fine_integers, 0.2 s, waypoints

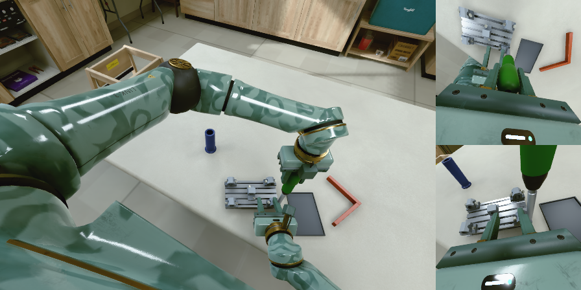R 419 40 61, 77 44 -47, 50 -86 0, 39. L 448 5 199, 0 1 -100, 50 -86 0, 36. Base. Camera 98 38 717, 53 31 -79, 50 -87 0
41857,4003,6081,-23989,-6494,-14473,3903,44786,475,19937,-30280,-8162,-36,3585,0,0,0

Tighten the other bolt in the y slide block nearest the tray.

41907,3957,5963,-24017,-6480,-14422,3902,44810,483,19546,-30314,-8155,-52,2596,1,-11,-2
